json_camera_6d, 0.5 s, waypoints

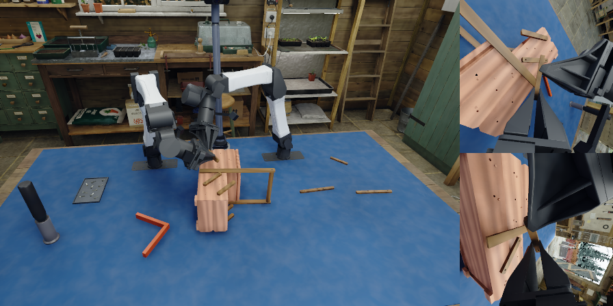R -62 11 928, 84 35 42, 47 -84 -25, 11. L -74 -16 962, -13 98 -12, -71 -18 -68, 7. Camera 744, 2 -83 -55
{"right": {"position": [-0.062, 0.011, 0.928], "rotation": [-0.263, -0.407, 0.875, 0.475, -0.844, -0.250], "gripper": 0.011}, "left": {"position": [-0.074, -0.016, 0.962], "rotation": [0.692, 0.003, -0.722, -0.710, -0.182, -0.681], "gripper": 0.007}}

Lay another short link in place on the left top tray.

{"right": {"position": [-0.062, 0.011, 0.928], "rotation": [-0.270, -0.414, 0.869, 0.473, -0.843, -0.255], "gripper": 0.008}, "left": {"position": [-0.073, -0.017, 0.962], "rotation": [0.693, 0.004, -0.721, -0.709, -0.181, -0.682], "gripper": 0.022}}
